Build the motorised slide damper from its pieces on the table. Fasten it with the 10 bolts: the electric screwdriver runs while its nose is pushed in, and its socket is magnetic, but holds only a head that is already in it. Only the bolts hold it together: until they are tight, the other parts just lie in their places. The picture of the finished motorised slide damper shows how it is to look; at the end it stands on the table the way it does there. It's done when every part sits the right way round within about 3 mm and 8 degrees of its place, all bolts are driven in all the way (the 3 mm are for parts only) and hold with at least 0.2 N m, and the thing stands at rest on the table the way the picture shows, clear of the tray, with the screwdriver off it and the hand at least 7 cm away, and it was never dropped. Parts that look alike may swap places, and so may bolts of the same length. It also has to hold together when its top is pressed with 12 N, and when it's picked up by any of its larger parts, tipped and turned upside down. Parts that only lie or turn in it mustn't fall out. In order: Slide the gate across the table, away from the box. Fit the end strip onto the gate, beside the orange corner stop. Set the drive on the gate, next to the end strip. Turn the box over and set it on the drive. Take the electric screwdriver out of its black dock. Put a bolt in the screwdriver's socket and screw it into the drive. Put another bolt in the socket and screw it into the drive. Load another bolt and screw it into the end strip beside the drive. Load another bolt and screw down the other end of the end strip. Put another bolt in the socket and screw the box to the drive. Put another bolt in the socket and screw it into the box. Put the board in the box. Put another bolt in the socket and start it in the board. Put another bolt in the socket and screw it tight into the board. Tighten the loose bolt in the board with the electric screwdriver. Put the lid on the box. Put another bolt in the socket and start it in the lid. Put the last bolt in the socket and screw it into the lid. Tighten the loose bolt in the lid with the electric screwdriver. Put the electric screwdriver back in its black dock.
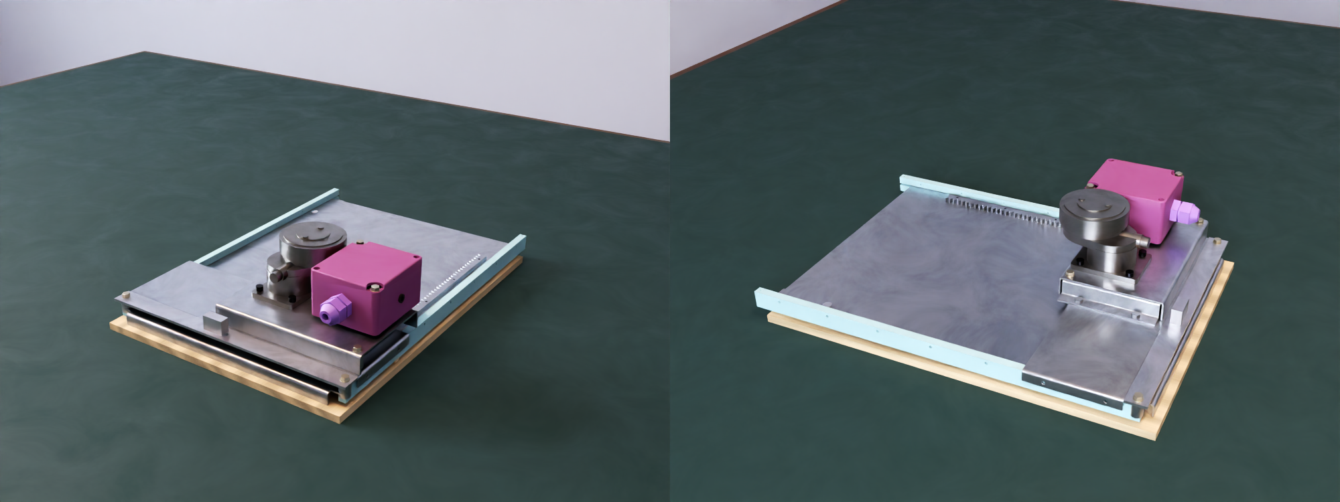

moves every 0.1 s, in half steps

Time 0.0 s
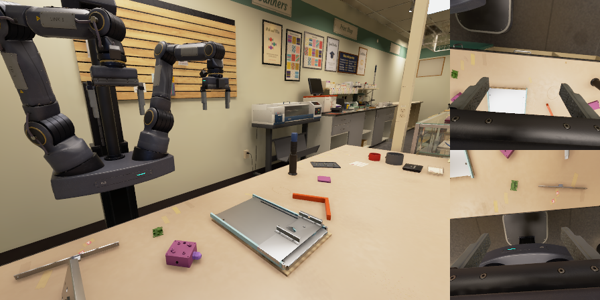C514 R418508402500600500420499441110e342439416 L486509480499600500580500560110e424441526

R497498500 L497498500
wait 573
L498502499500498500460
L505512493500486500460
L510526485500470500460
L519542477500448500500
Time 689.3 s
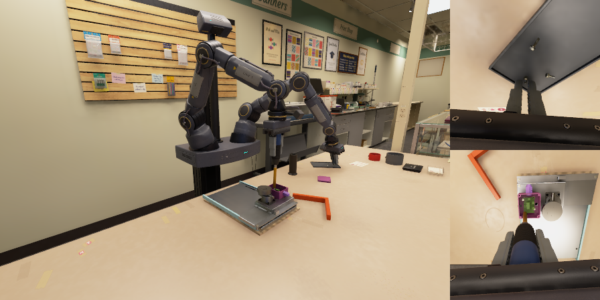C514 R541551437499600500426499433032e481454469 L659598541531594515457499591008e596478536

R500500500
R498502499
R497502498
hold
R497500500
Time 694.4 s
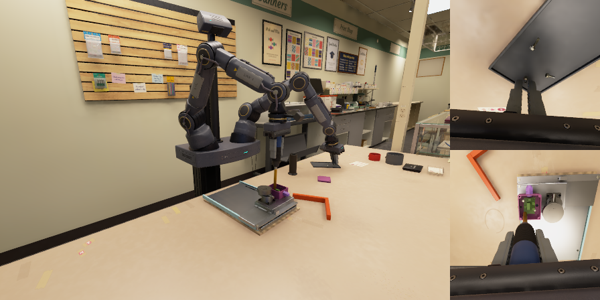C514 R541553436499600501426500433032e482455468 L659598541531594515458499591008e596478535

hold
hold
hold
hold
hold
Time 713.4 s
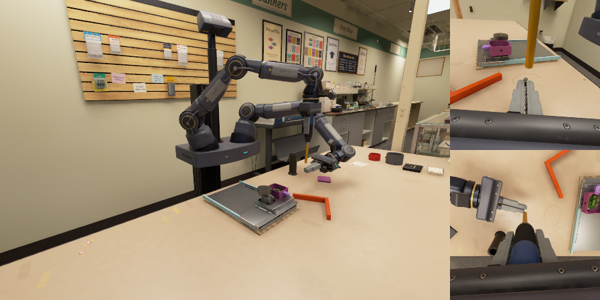C514 R584537468499600500426499433032e509465485 L583580468408523469468500595002e608513536

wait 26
R497500500
R497510498
R496524495
R496524495
R498516499
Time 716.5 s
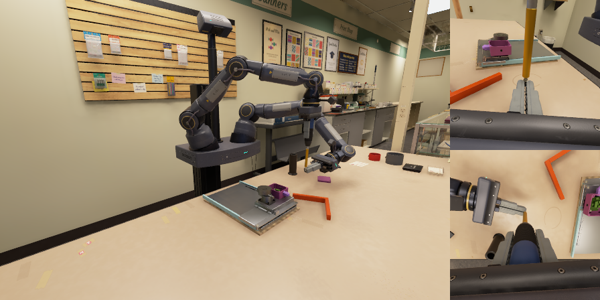C514 R584542467499600500426499433032e510466484 L584580468408523469468500595002e608513536

R499508502 L497496500
R496506502
R494504501 L497496500
R496506499 L497496500500500500500
R497508500
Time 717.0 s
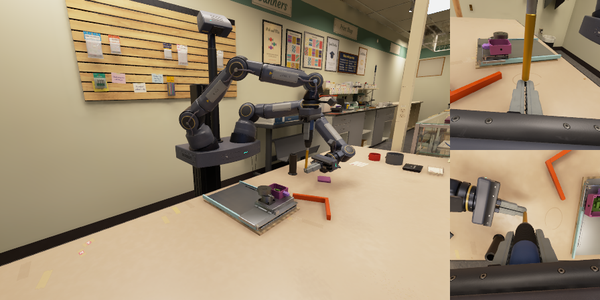C514 R584543467499600500426500433032e510466484 L583580468408524469468500595002e608512535

R497508500
R496510502
R494510501
R494510501
hold
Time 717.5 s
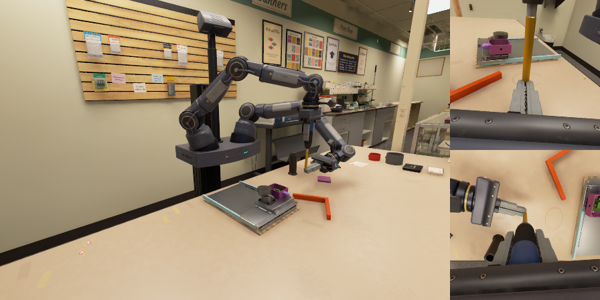C514 R584545467499600501426500433032e510466484 L584580468408524469468500595002e608512535

hold
hold
hold
hold
hold
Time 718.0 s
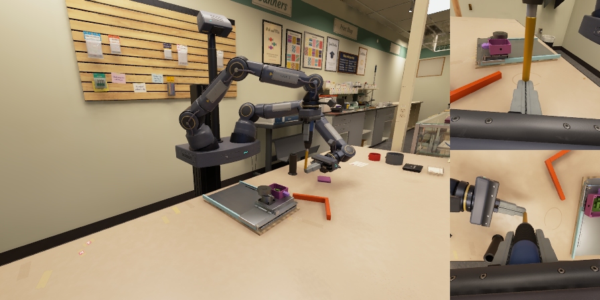C514 R584544467498600500426499433032e510466484 L584580468408524469468500595001e608512535

hold
hold
L494494501499500502513
R500502500
R498500499
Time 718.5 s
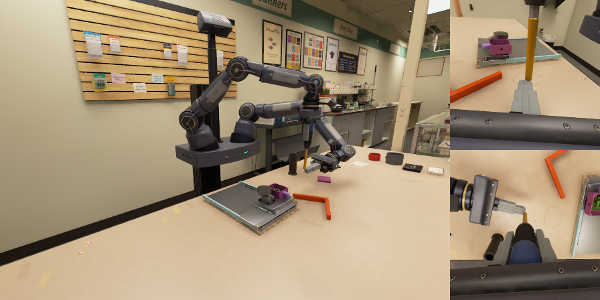C514 R584544468498600501426499433032e510467484 L584580468408524469468500595000e608512535

R498500499
R498500499
R500500500
hold
hold
R496494502
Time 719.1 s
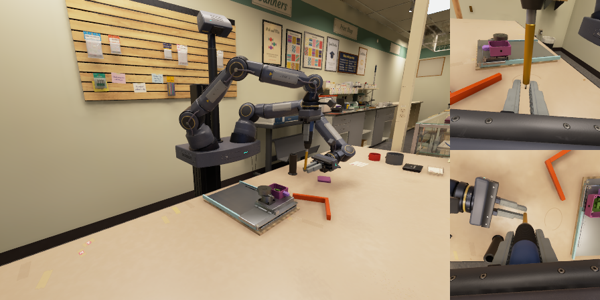C514 R584545467499600500426499433032e510466484 L583580468408523469468500595013e608512536

hold
hold
hold
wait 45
R497492500
R494484501
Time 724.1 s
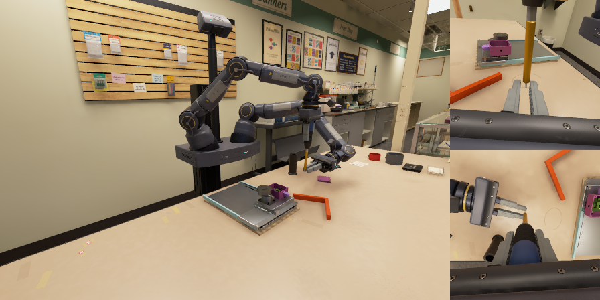C514 R584544467499600500426499433032e510466484 L583580468408523469468500595013e608512536

R489476495 L499500502501502496500
R482474484 L504502505503506490500
R468478472 L512504511505512479500
R455484460 L520508517508518469500
R448490453 L525510520508520464500
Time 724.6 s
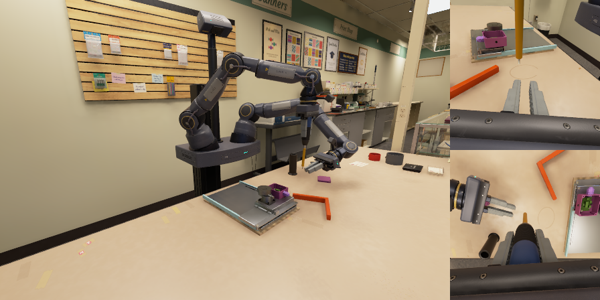C514 R578539462499600500426500433032e504462481 L586581470410536477476501597013e607508533

R447492447 L528512523507522459500
R448492448 L530514524506524457500
R450494450 L531514525504526456500
R448496448 L534514524503526455540
R444496448 L536510526501524454540
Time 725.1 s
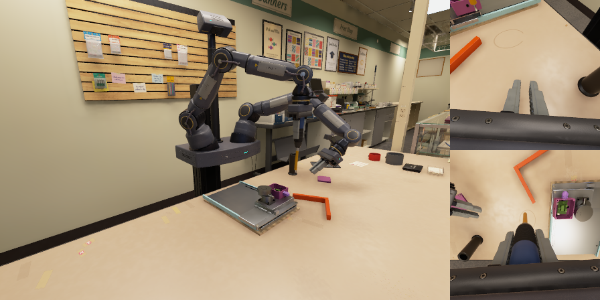C514 R566538448499600500426500433032e495458475 L595585476427569497498501600013e601497528

R443498449 L536510526500524456540
R443498449 L536508521497524456540
R443500449 L536508518495526455540
R444502450 L539506518494526454536
R446502452 L540506519491526454500
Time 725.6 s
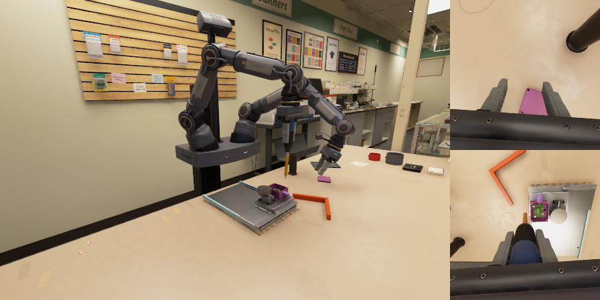C514 R551539435499600500426500433032e486456470 L605588481461592508521501598060e594484527

R449500454 L542506517488526455500
R457504460 L540506516487524456500e480458510
R470512469 L537504517486522461500
R486516482 L528506513489518470500
R495518497 L514514508493510483500
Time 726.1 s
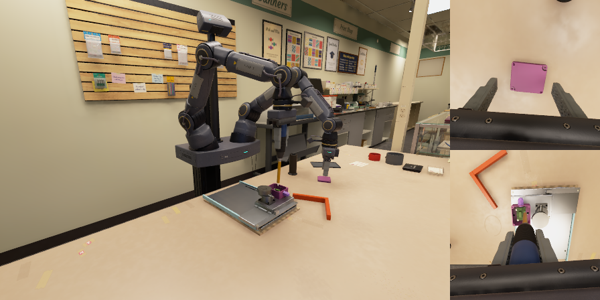C514 R542542425499600501426500433032e481456466 L615590485496600501541500591084e589473529

R498512503 L505516506497504490500
hold
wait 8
R497498500
hold
hold
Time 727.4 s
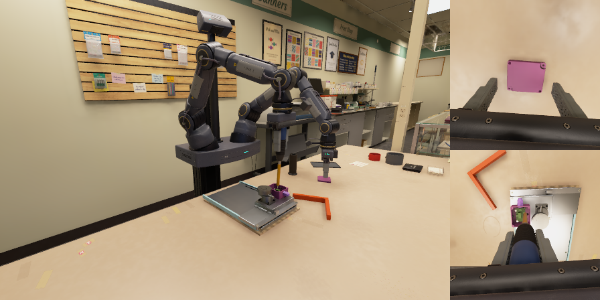C514 R542544425499600500426500433032e482456466 L616592486500600500542500591084e588474529

hold
hold
R499496502
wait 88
R502508501
R507524500
R508530499
R504522498
R498512499
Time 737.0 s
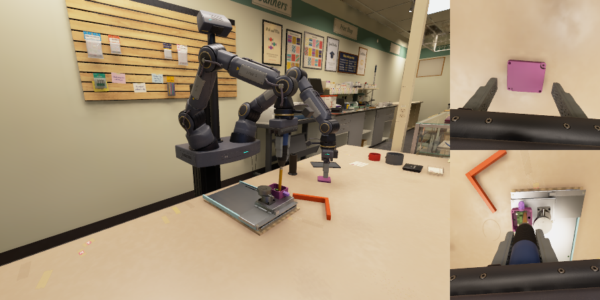C514 R544549425499600500426499433032e484459465 L616592486500600500542500591084e588474529

R497506500
R497502500
R498502499
hold
hold
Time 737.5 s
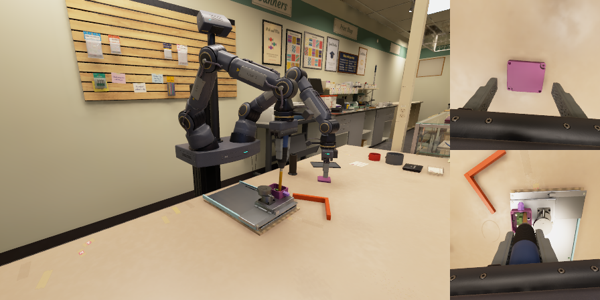C514 R544551425499600501426500433032e485460464 L616592486500600500542500591084e588473529

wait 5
R499500502
R499498502
R498496503
hold
R496498502
hold
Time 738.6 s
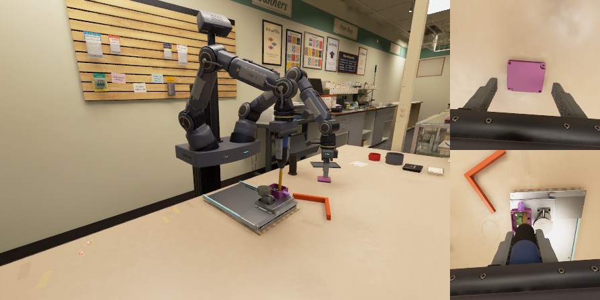C514 R544551425499600500426500433032e484459464 L616592486500600500542500591084e588474529

R497500500
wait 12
R499498502
R498496499
hold
hold
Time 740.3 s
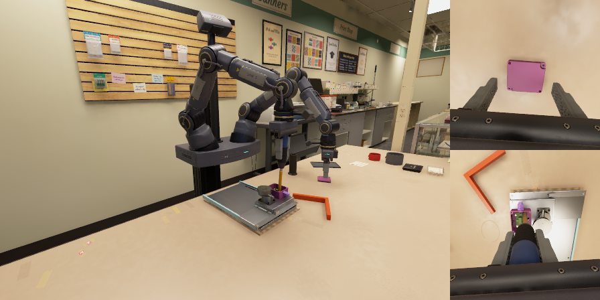C514 R543551424499600500426499433032e484459464 L616592486500600500542500591084e588474529

R499498502
hold
R499498504
hold
R499498504
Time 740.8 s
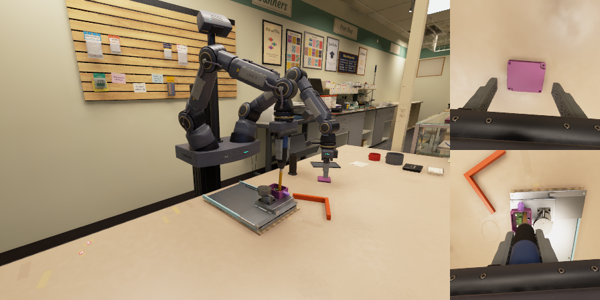C514 R544551425499600500426499433032e484459464 L616592486500600500542500591084e588473529

hold
R499500502
hold
hold
hold
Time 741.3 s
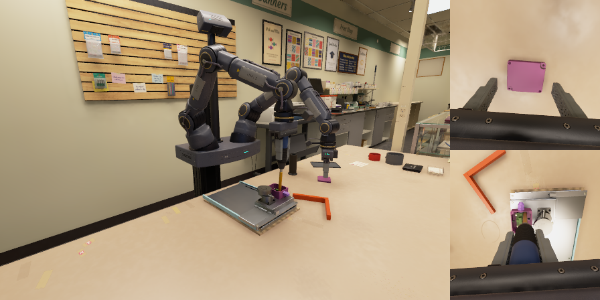C514 R544551425499600500426499433032e485459464 L616592486500600500542500591084e588473529

hold
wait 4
R497498500
R496500499
hold
R497502500
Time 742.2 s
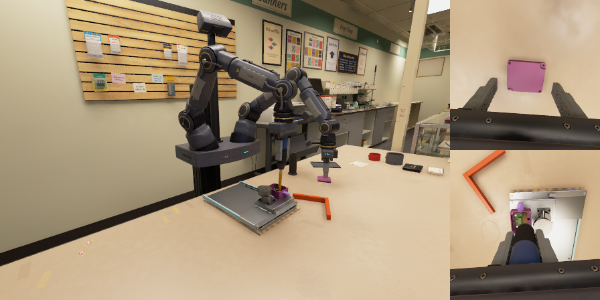C514 R543552425499600500426500433032e484460464 L616592486500600500542500591084e588474529

hold
R497500500
R499498502
hold
R500498503
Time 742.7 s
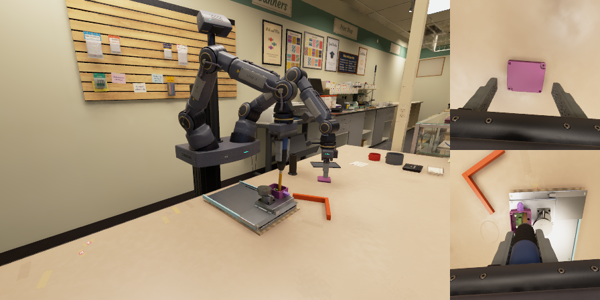C514 R543552425499600500426499433032e485460464 L616592486500600500542500591084e588473529

R499498502
hold
R499500502
hold
hold
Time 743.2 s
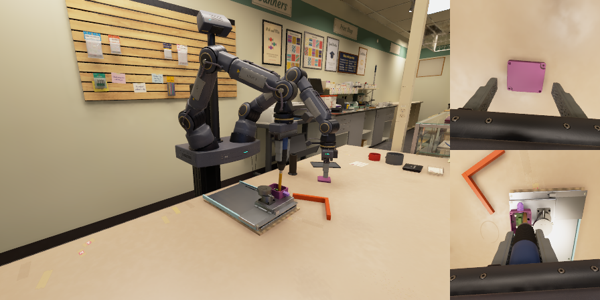C514 R543552425499600500426499433032e485460464 L616592486500600500542500591084e588474529

hold
hold
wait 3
R499504502
R499506502
R499508502
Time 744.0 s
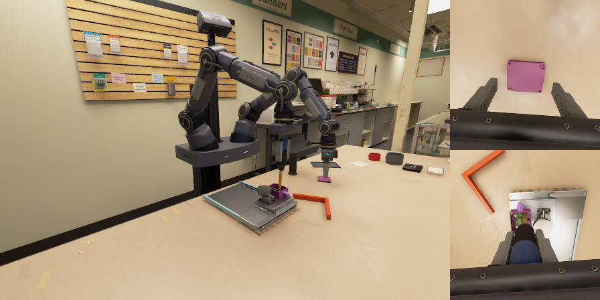C514 R543553425498600500426499433032e485460464 L616592486500600500542500591084e588474529

hold
R499508502
hold
R497508500
hold
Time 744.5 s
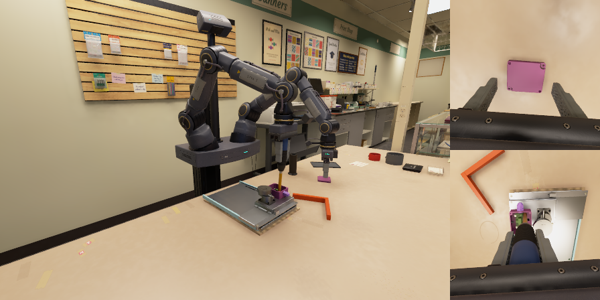C514 R543553425498600500426499433032e485460464 L616592486500600500542500591084e588474529

R499508502
hold
R499508502
hold
R499508502
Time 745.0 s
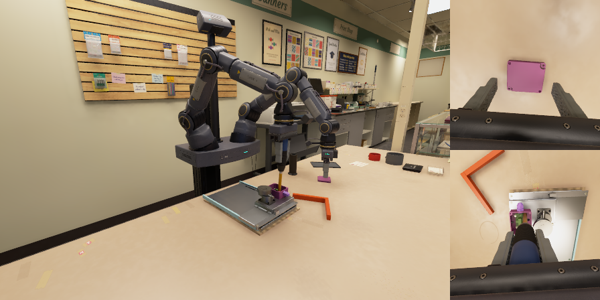C514 R543554425498600500426499433032e485461464 L616592486500600500542500591084e588474529

hold
R499510502
hold
hold
R499508502
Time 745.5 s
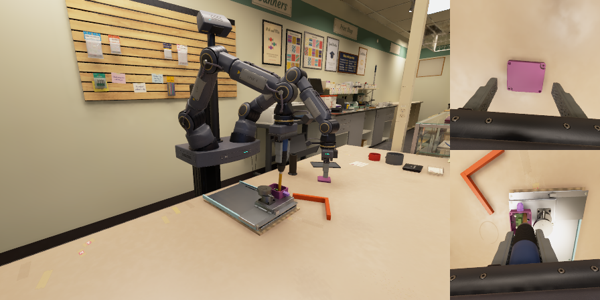C514 R543554425498600500426499433032e486461464 L616592486500600500542500591084e588474529

hold
hold
R499508502
hold
hold
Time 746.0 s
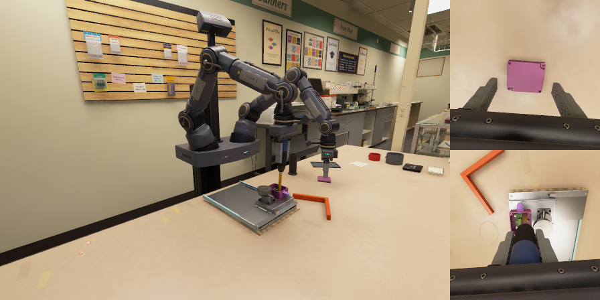C514 R543554425498600500426499433032e486461464 L616592486500600500542500591084e588474529

R499508502
hold
R499510502
hold
R499508502
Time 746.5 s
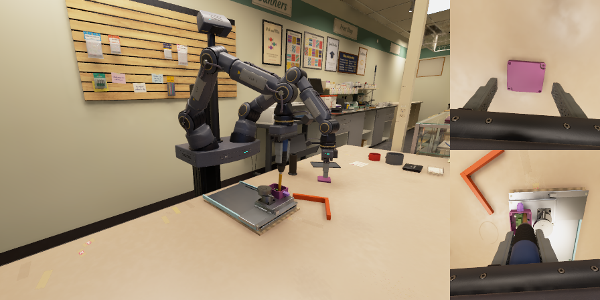C514 R543554425498600500426499433032e486461463 L616592486500600500542500591084e588474529

hold
hold
R497508500
hold
R499508502
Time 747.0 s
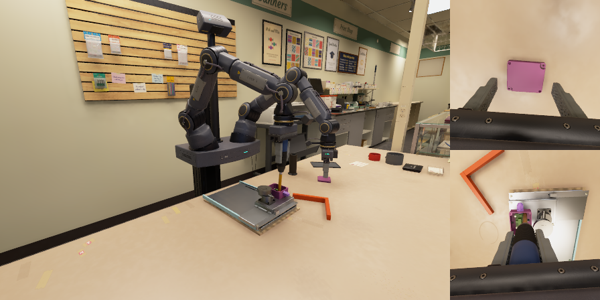C514 R543554425498600501426499433032e486461463 L616592486500600500542500591084e588474529

R499510502
hold
R499508502
hold
hold
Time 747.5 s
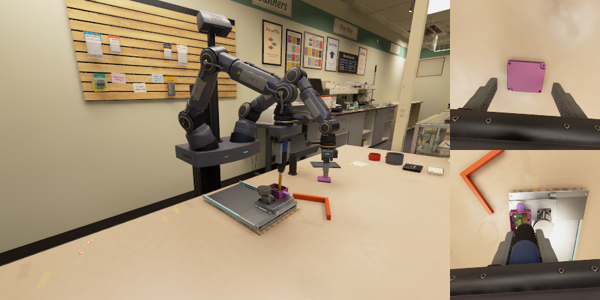C514 R543555425498600500426499433032e486461463 L616592486500600500542500591084e588474529

R499508502
hold
R499510502
hold
hold
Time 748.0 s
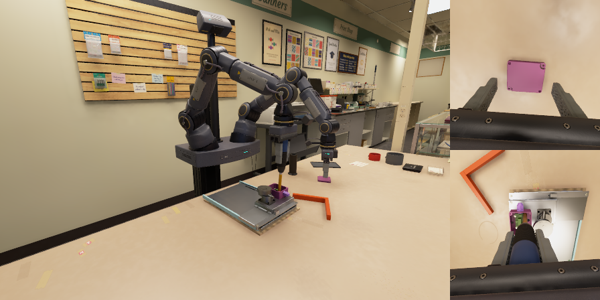C514 R543555425498600500426499432032e486461463 L616592486500600500542500591084e588474529

R499508502
hold
hold
hold
hold
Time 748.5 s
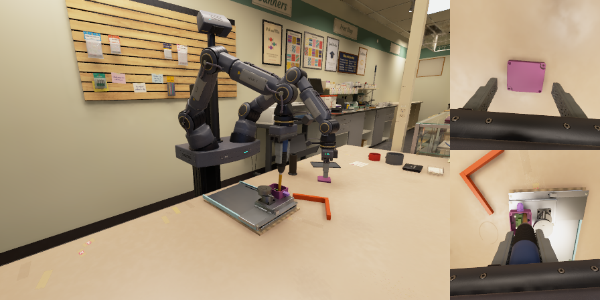C514 R543555425498600500426499433032e486461463 L616592486500600500542500591084e588474529

hold
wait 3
Re508502503
hold
R499500502500500497500
R500484500499498494500
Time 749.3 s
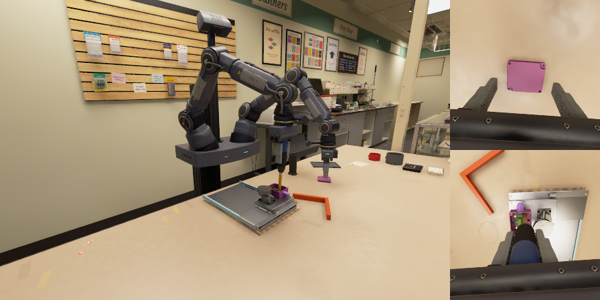C514 R543554425498600500426499433032e486460464 L616592486500600500542500591084e588474529

R499476512
R497478532
R491482550
R488490558
R493498554
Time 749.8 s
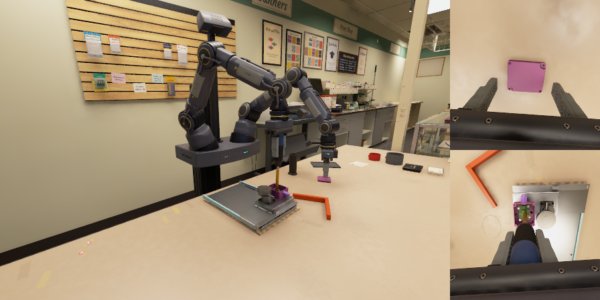C514 R542551433500600499426499432032e482455469 L616592486500600500542500591084e588473529

R492508529
R495510511
hold
hold
hold
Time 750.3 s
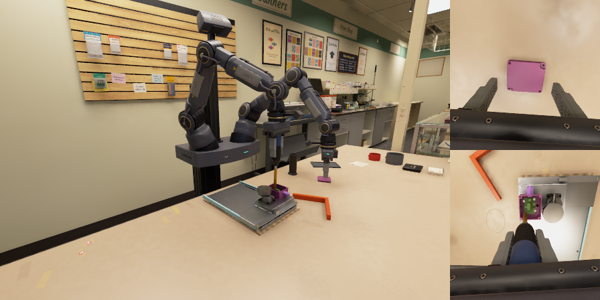C514 R541552437501600500426500432032e482454470 L616592486500600500542500591084e588474529

hold
hold
hold
hold
hold
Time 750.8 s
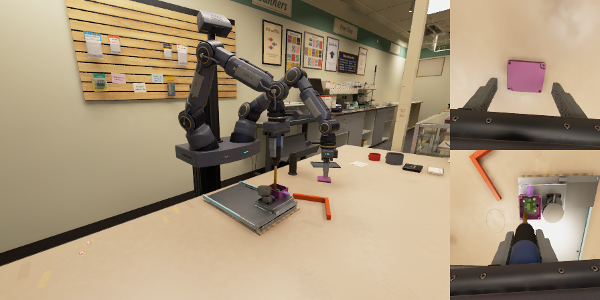C514 R541552437501600500426501432032e482454470 L616592486500600500542500591084e588474529

hold
hold
hold
hold
hold
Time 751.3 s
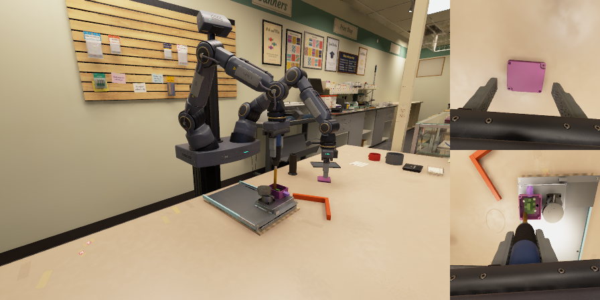C514 R541552437501600500426501432032e482454470 L616592486500600500542500591084e588474529

hold
hold
hold
hold
hold
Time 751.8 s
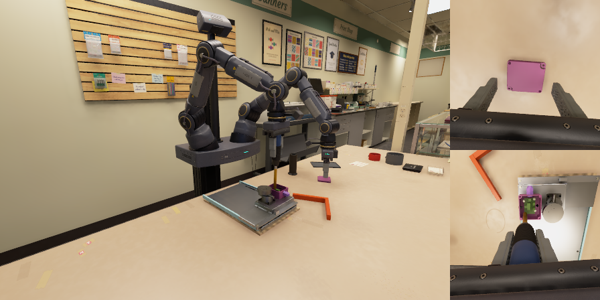C514 R541552437501600500426501432032e482454470 L616592486500600500542500591084e588474529

hold
hold
hold
hold
hold
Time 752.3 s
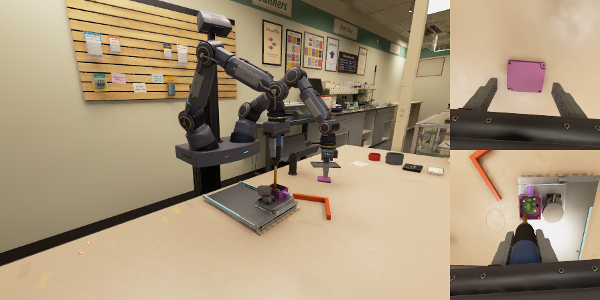C514 R541552437501600500426500432032e482454470 L616592486500600500542500591084e588474529

hold
hold
hold
hold
hold
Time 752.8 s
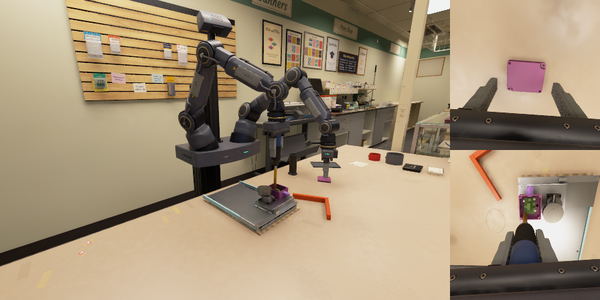C514 R541552437501600500426500432032e482454470 L616592486500600500542500591084e588474529

hold
hold
hold
hold
hold
